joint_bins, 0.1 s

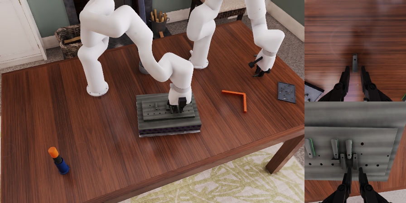R joints 43 15 -1 116 0 49 -125, 444 5 886, 0 -1 -100, 24 97 -1, 16. L joints -19 8 -32 148 10 26 -150, 292 628 790, 0 -1 -100, -100 1 0, 26. Camera 1114 -388 1861, -60 23 -77, 35 94 1

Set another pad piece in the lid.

128 128 128 128 128 128 128 46 127 130 129 128 131 126 126 73
